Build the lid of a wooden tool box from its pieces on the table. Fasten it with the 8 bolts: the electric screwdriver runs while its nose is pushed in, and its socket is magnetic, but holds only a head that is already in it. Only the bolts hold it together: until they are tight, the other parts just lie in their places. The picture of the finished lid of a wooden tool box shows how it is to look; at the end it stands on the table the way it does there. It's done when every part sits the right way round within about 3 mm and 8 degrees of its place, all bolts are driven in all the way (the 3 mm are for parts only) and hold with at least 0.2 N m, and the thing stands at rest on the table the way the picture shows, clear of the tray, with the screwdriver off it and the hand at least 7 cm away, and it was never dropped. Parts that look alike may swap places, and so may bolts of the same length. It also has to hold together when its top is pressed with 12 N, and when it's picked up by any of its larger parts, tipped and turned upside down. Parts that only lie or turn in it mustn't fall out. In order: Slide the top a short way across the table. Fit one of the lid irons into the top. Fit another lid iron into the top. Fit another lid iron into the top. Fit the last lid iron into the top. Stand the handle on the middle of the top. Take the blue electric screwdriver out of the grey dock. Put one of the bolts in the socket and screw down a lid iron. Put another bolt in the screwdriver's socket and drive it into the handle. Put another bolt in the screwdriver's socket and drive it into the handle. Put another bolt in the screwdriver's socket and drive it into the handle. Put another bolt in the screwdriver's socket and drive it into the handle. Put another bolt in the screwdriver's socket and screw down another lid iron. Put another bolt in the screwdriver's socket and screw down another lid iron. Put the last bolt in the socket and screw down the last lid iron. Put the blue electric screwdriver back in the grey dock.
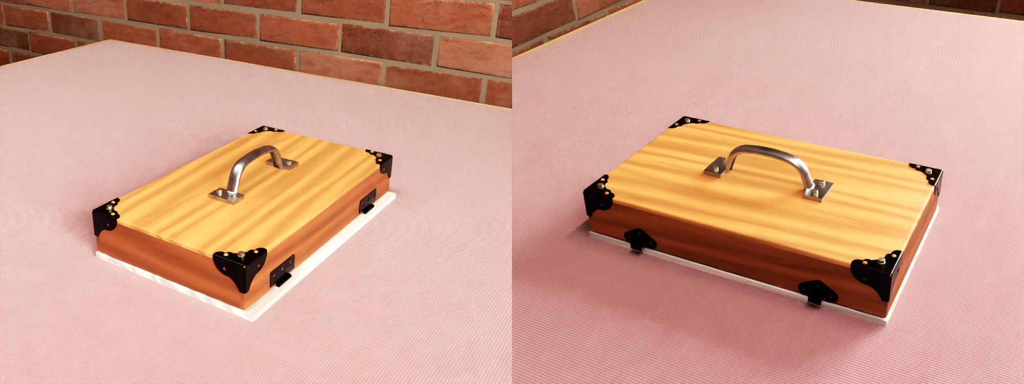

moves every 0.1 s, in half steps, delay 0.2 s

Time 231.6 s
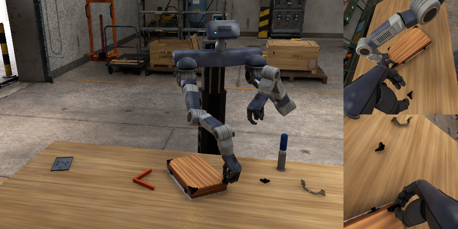C520 R562714610466592518582539457006t516538623i523559625m506559624r489543556l478542551e531664681 L604657651528595510586470542029t515475624i524432626m507431625r490460566l479461560e650653694

R495504506
R497508503
R497512503
R497510503
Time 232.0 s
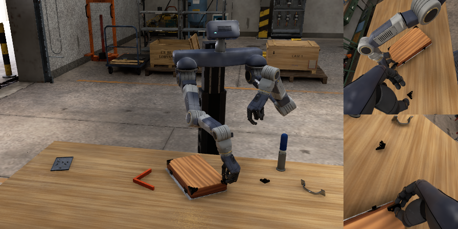C520 R561715610466592518582538457006t516538622i523559625m506559624r489543556l478542551e530666681 L604657651528595510586470542029t515475624i524432626m507431625r490460566l479461560e650653694

R499506504
Ri500497499m500498499
hold
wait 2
R497502503
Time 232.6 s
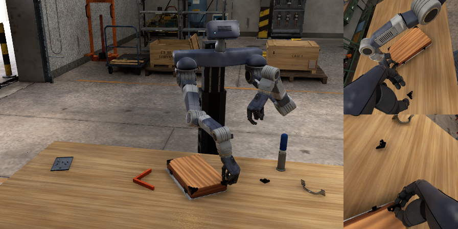C520 R561716610466592518582538457006t516538622i524559625m506559624r489543556l478542551e530666681 L604657651528595510586470542029t515475624i524432626m507431625r490460566l479461560e650653694

Rt500502500i499499500m500498500r500500501
Rt499498501i500501500m500501500l500499501
Rt499492502i500506501m500506501r500499505l501499504
R497498503t499490502i500507501m500507501r500498506l501498505
R497492503t499487501i500508500m500508501
R499480501t500491500i500505500
R500470503t500496500r500500502l500500502
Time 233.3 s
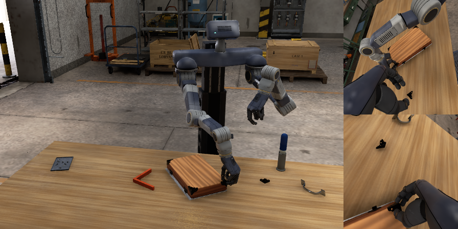C520 R561716610466592518582539458019t515530624i524565626m506565625r490541561l479540555e530666681 L604657651528595510586470542029t515475624i524432626m507431625r490460566l479461560e650653694

R500462503r500500502
R500464503t500501500l500500502
R500470503r500500502
R500482503
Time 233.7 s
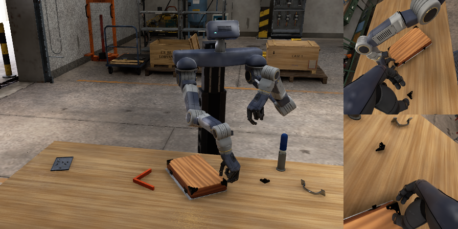C520 R561710610466592518582538457029t515524624i524568625m506568625r490541564l478540558e530664680 L604657651528595510586470542029t515475624i524432626m507431625r490460566l479461560e650653694

R499492504l500499501
R499496504r500499501
hold
hold
